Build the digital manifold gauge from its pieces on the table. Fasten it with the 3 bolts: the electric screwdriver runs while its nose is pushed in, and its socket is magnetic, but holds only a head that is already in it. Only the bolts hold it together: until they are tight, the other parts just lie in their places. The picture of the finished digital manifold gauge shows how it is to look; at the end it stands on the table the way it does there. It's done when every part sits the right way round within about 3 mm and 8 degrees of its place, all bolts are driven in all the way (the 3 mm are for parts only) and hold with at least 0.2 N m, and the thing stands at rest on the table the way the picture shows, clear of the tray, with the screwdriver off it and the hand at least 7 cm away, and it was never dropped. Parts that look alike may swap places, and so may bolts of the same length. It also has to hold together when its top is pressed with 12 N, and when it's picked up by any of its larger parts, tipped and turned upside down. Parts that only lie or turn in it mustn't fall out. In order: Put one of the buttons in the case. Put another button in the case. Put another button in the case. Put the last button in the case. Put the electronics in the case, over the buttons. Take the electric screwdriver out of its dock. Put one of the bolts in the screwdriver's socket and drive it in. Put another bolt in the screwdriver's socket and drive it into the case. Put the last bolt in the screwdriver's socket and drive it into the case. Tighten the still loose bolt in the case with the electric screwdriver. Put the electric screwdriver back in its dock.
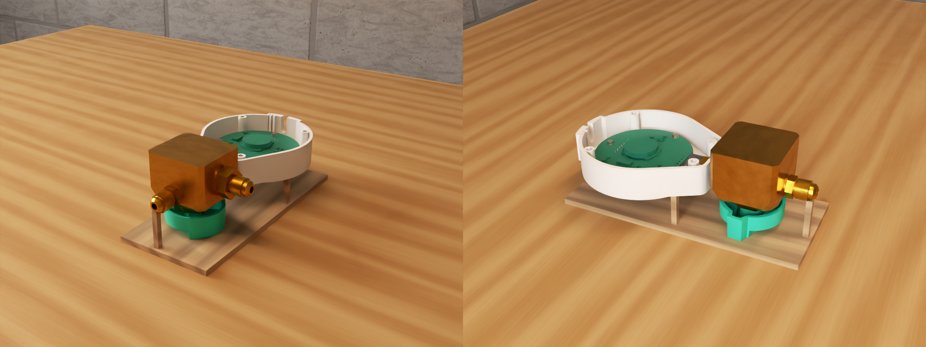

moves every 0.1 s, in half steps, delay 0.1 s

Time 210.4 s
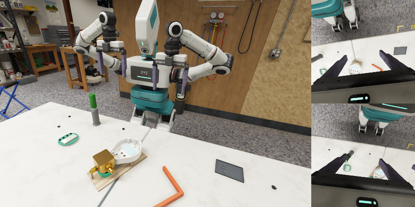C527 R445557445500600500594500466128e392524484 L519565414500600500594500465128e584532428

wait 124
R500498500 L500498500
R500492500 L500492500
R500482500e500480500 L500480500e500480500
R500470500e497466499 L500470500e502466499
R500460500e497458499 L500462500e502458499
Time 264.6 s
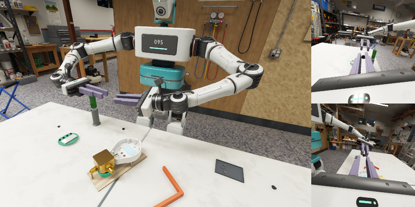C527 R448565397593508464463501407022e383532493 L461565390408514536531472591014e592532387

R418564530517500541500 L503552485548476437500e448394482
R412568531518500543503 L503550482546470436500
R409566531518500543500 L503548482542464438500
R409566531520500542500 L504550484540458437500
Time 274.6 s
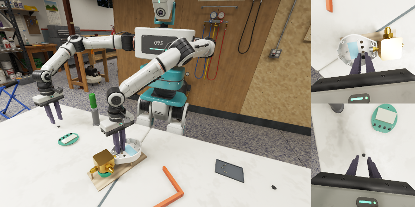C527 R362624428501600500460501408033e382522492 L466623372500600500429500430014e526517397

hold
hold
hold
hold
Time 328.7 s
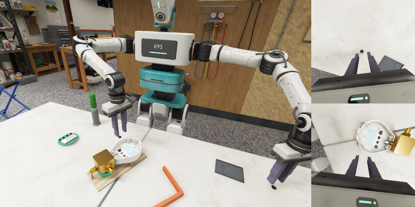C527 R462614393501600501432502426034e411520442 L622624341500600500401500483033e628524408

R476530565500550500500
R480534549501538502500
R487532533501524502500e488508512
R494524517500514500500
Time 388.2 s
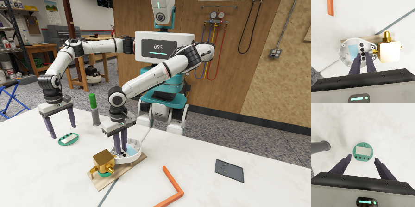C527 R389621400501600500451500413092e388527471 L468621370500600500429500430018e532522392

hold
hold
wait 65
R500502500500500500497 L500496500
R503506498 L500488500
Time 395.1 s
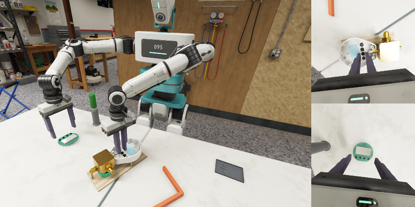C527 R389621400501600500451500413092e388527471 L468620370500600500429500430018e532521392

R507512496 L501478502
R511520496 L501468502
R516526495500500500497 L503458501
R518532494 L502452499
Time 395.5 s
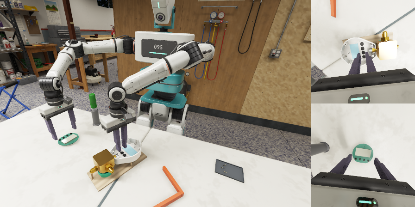C527 R390624400501600500451501413089e389528469 L468616370500600500429500430018e533518392

R515530491497502499497 L499454498
R512526493 L497466499
R508518498500500500497 L498478501
R502512499 L500490500
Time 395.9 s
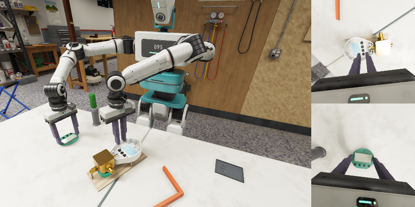C527 R394630398501600499450500413084e390531467 L468606370500600500429500430018e535512392

R500506500500500500497
hold
hold
hold
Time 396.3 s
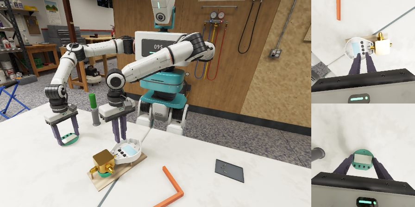C527 R394631398501600500450500413078e391532467 L468605370500600500429500430018e535512392

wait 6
R501502502500500500494
hold
hold
hold
hold
R500502500500500500494
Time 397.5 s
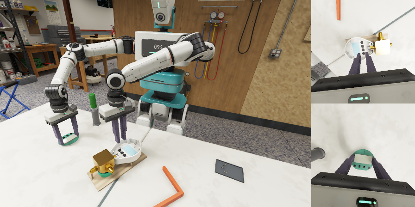C527 R394631398501600500450500413072e391532467 L468605370500600500429500430018e535512392

hold
R500502500500500500494
hold
hold
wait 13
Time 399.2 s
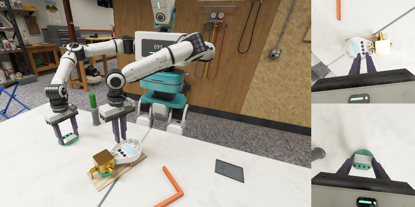C527 R394631398501600500450500413067e391532467 L468605370500600500429500430018e535512392

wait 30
L500500500500502500503
R500496500 L499496503502508503500
R501490502 L500492504503518510505
R507474500497500495500 L502484508505534520500
R518460499496498489500 L503478512505546527503
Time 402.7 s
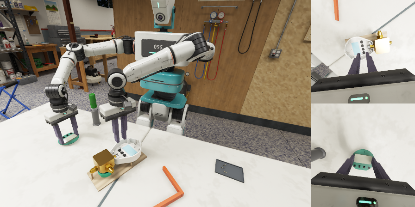C527 R394631398501600500450500413067e390531467 L468604370498600501426499433021e538511390

R535450496492498479500 L504472514504556535500
R550442494488496468500 L505468516501564541503
R563434493483496456500 L507466517496566544500
R572426492478496448500 L506466518491566547503
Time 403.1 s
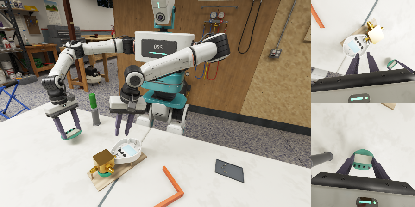C527 R400622398513599495452502412067e387529473 L468599373477597508408481465030e556511384

R579422493476494444500 L506468518486564548500
R582420493476494444500 L509466515483560550500
R583418495476496444500 L508464514479558552500
R584414497475496445500 L507462512473554553505
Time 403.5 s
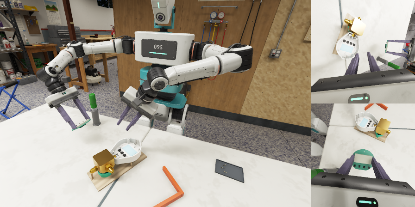C527 R418603396554582480457505410067e384531484 L470590377447583519420444519032e577520383

R580414497473496446500 L505462513470550555500
R577414496475496445500 L506462515466548557503
R576414495474496444500e501526513 L509460515462544557500
R577416492473498446500 L509460515460538558500
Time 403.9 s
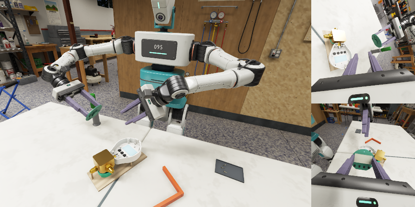C527 R436583395582548469462504408067e383536491 L472582380426561528463428559040e592533386

R572422492476500451500 L508460514458534559500
R569434494480500458500 L510458513455530561505
R559452493486498469500 L511460514453524562500
R546468491491500480500 L511462514453518562500
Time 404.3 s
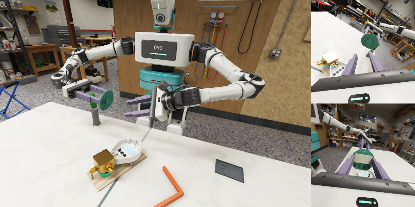C527 R452566394593510464464501407067e384543492 L474572383412534534511447584045e601548393

R533484492495500491500 L506464515456514556500
R520496495498500497500 L497468515461508548500
L488478514471504538500
R502500499 L483486515482502525500
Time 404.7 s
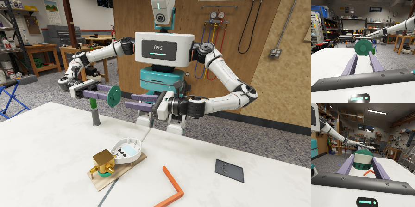C527 R459562393593500464464500407067e385546490 L476565386407510536534483592045e603562400

L484490512491500512500
L486496508
L491500505
L497500502
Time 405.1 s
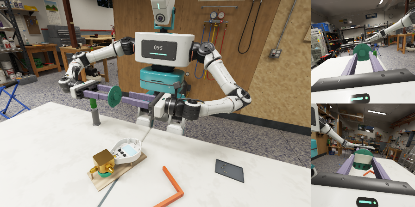C527 R460562392593499464464500407067e385547490 L472562389407499536536500593045e600567402

hold
hold
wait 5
L500500500500502500503
L497500499
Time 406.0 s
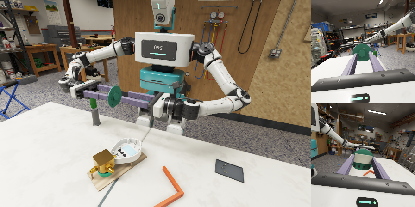C527 R460562392593499464464500407067e385547490 L472562389407499536536499593045e600567402

L492502502500500500497
L486504504
L480504505
L474504506500500500497
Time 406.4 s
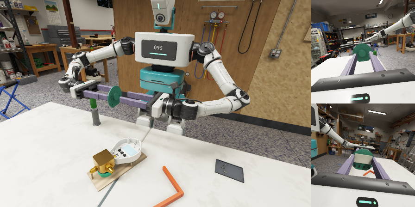C527 R460562392593499464464500407067e385547490 L470563389407500537537499593048e598567402

L469504507
L471504506499500498500
L475502505
L482500506500500500497
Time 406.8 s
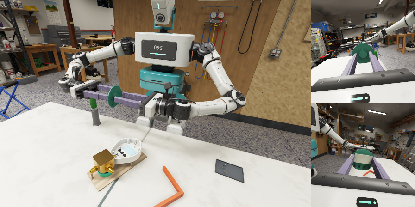C527 R460562392593499464464500407067e385547490 L464564391407500537537500593045e593568400

L489500504
L492500502
L495500503500500500507
hold
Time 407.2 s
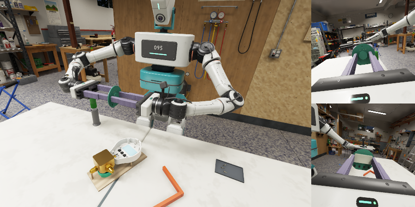C527 R460562392593499464464500407067e385547490 L461564392407500537537500593045e591569400

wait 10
L501500502
L501500502500500500460
L501500502500500500460
L501500502500500500460
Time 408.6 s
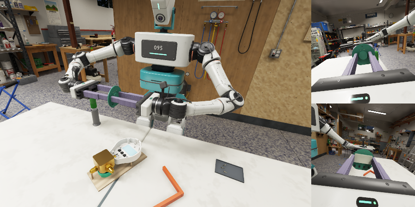C527 R460562392593499464464500407067e385546490 L461564392407500537537500593042e591569400

L500500500500500500468
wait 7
R500500500500500500514
R500500500500500500513
hold
hold
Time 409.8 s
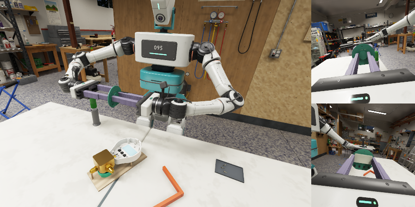C527 R460562392593499464464500407067e385546490 L461564392407500537537500593032e591569400

hold
hold
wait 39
R498500501 L502500499
R490500503 L505502497497500499500
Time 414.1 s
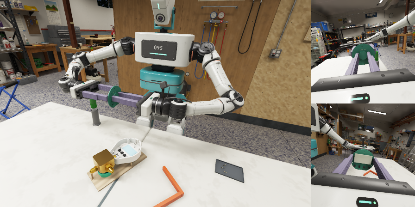C527 R460562392593499464464500407080e385546490 L461564392407500537537500593032e591569400

R480502509501500502503 L510508494491500496500
R468502517503500505503 L511516491477502493500
R459504524505500513494 L512528488463504489500e509464481
R450510537510500524500 L510540485446508483500
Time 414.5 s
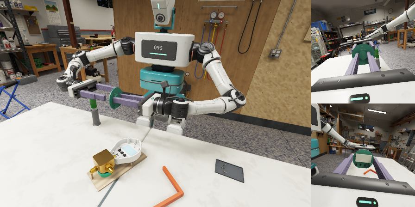C527 R456562394593501464464500407080e384545492 L463566390407506537537507593032e592567399

R447516548513498539494 L510548482434512479500
R448520554519498552500 L510552482428518477500
R448522558523500558494 L510554482427524476500
R445526560525500562500 L510554482429528474500
